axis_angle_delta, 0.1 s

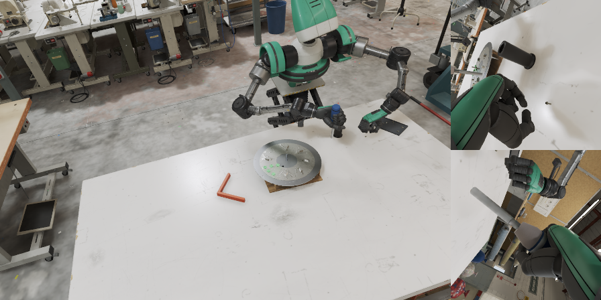R 646 -99 200, 96 22 -20, -22 97 -1, 0, tips 35 64 103, 20 37 69, 6 36 69, -9 32 65, -21 30 62. L 566 102 39, 26 -14 -96, 46 89 0, 0, tips 18 -37 105, 18 -58 107, 7 -43 72, -10 -40 64, -21 -39 58. Base. Camera 1562 -770 1064, -75 12 -66, 26 96 -13

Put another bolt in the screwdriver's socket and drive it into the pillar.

right position: -1.4 -3.1 2.8; rotation: -0.57 -0.79 -0.23 7.8; thumb: -0.1 0.2 -0.1; index: 0.1 0.7 -1.2; middle: 0.0 0.7 -1.1; ring: -0.1 0.9 -1.3; little: -0.1 0.9 -1.4
left position: 1.6 -0.9 1.0; rotation: 0.48 0.88 0.00 10.7; gripper: 0.2; thumb: -0.1 0.3 0.2; index: 0.0 -0.2 0.1; middle: 0.0 0.0 0.2; ring: 0.0 0.0 0.1; little: 0.0 0.0 0.1
base: 0.0 0.0 0.0
